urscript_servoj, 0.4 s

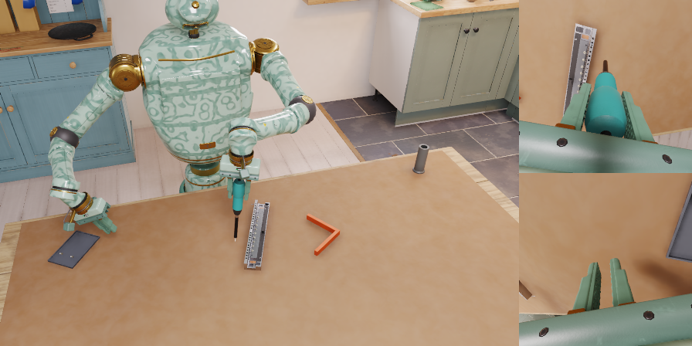R joints 7 51 -4 97 112 -108 64, 383 -371 72, 0 45 -90, -36 -84 -42, 14. L joints 83 12 -70 76 117 -121 81, 534 29 245, 0 -10 -100, -35 -93 9, 37. Torso joints 343. Base. Camera 1577 -175 1108, -78 20 -60, 26 97 -1
servoj([0.1308, 0.8886, -0.0670, 1.6982, 1.9461, -1.8783, 1.1123]) # right
rq_move(223) # right
servoj([1.4419, 0.2108, -1.2160, 1.3240, 2.0374, -2.1116, 1.4169]) # left
rq_move(169) # left
set_torso([0.343])
set_base([0.000, 0.000, 0.0000])

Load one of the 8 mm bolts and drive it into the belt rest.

servoj([0.1837, 0.8906, -0.0305, 1.6231, 1.8069, -2.0052, 0.5390]) # right
servoj([1.4477, 0.1599, -1.2267, 1.1101, 1.9585, -2.1300, 1.2657]) # left
rq_move(192) # left
set_base([0.000, 0.000, -0.0001])
